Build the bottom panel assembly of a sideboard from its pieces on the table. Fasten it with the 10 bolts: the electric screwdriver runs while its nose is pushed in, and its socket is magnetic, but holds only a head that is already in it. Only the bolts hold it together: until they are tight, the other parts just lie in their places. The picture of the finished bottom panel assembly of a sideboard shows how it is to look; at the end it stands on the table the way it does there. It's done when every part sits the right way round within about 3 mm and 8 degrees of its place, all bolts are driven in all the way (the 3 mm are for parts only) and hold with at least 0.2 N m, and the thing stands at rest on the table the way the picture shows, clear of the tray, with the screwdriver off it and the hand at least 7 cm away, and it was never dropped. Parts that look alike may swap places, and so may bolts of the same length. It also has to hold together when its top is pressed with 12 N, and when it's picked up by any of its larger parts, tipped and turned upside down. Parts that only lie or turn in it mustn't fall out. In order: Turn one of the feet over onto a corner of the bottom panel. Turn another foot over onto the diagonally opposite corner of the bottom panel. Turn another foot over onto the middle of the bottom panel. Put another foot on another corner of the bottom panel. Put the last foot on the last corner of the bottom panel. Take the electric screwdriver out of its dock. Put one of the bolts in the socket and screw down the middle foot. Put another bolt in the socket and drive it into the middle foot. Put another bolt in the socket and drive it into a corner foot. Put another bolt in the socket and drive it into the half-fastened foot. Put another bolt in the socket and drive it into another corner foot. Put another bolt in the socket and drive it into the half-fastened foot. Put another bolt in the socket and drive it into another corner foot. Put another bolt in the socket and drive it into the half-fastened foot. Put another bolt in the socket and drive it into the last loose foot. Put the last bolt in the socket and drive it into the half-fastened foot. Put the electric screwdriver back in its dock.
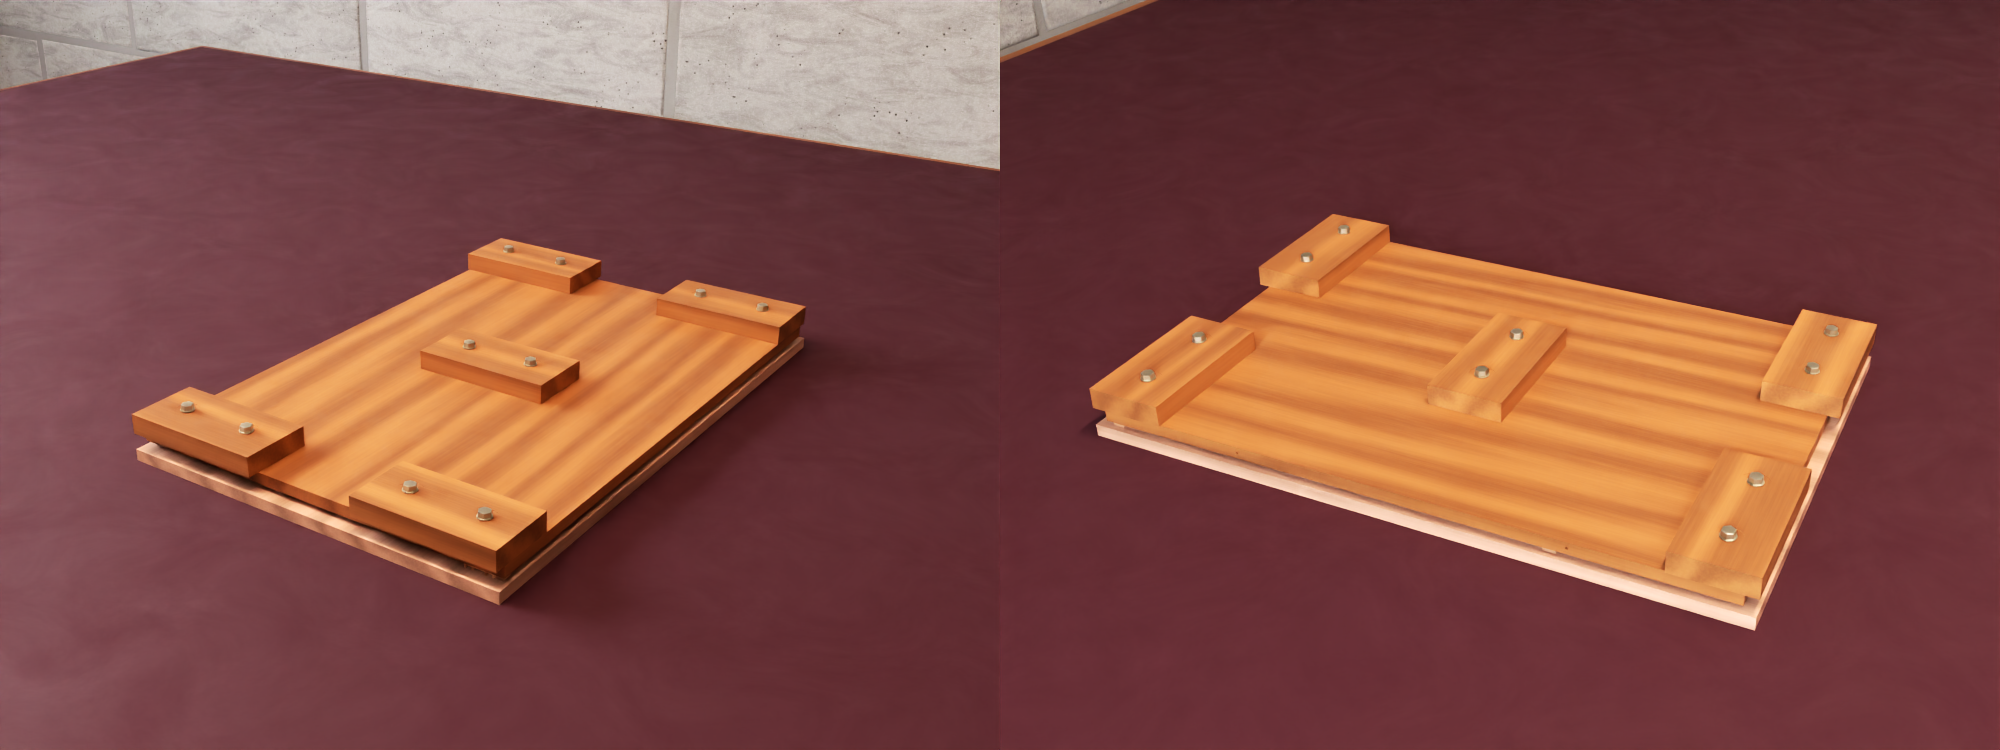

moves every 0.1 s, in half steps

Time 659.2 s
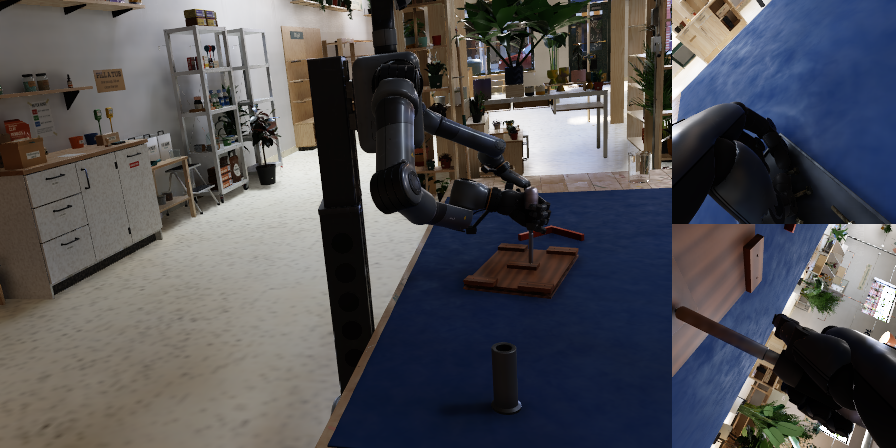C514 R621607610558531424578505562000t566596578i524536581m506531571r488527566e525565563 L654641793500600501412500547000t517463608i525444609m506456575r487460567e561547790

R498508501
hold
Lt500497500i500504500
R498508501 Lt500496500i499505500
Lt500496500i499505500
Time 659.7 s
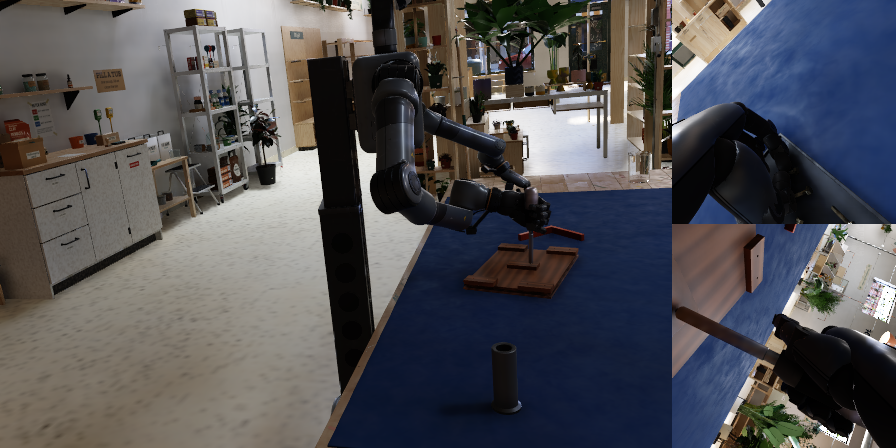C514 R621608611558531424578505562000t566596578i524536581m506531571r488527566e525565564 L654641792500600501412500547000t517460608i524447609m506456575r487460567e561547790

Lt500501500i500501500
R498508501 Lt501498499i500503498m500500499r500500499
Lt501496497i500504496m500500497r500500497
L500502500t501494497i500505496
R498508501 Lt501496498i500504497m500500497r500500497
